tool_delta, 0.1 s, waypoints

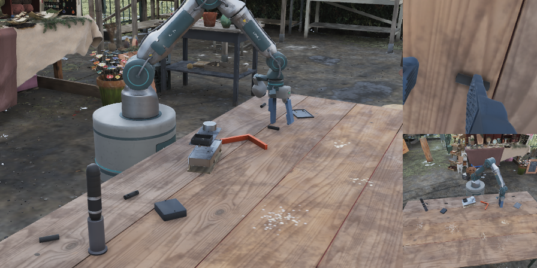R 309 661 1970, 2 100 -3, -83 4 55, 61. Base. Camera 703, 0 34 94, 100 -1 0

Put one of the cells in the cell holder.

R515536497526516496500 B500499500
